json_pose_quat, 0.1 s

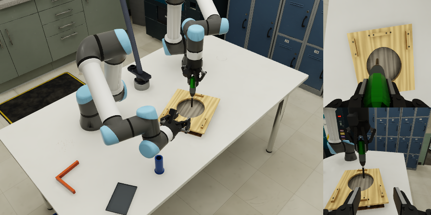R 583 -244 252, -26 94 -21, 96 27 0, 54. L 447 -15 270, 0 -1 -100, -97 -25 1, 30. Camera 1286 -1002 1202, -56 51 -65, 69 72 -3
{"right": {"position": [0.583, -0.244, 0.252], "rotation": [0.501, -0.470, -0.619, -0.382], "gripper": 0.054}, "left": {"position": [0.447, -0.015, 0.270], "rotation": [0.004, 0.790, -0.614, 0.001], "gripper": 0.030}}

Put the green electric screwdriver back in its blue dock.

{"right": {"position": [0.580, -0.232, 0.250], "rotation": [0.499, -0.471, -0.618, -0.383]}, "left": {"position": [0.479, -0.055, 0.275], "rotation": [0.006, 0.790, -0.614, 0.004], "gripper": 0.018}}
